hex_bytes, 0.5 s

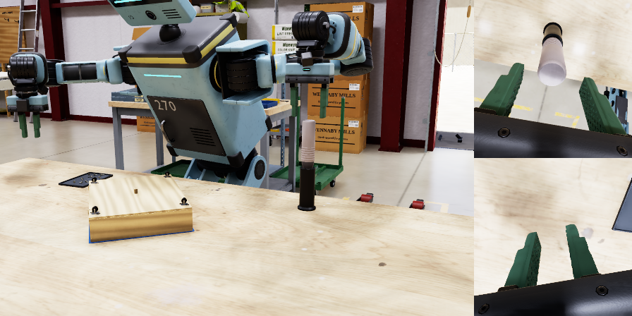R -661 261 1504, 0 100 0, 100 0 0, 29. L 178 156 1187, 0 100 0, -89 0 45, 62. Base. Camera 1168, 0 22 97, 100 1 0

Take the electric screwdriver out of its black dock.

800800800800800800BC97E0800B197FD7F88076FE800800800
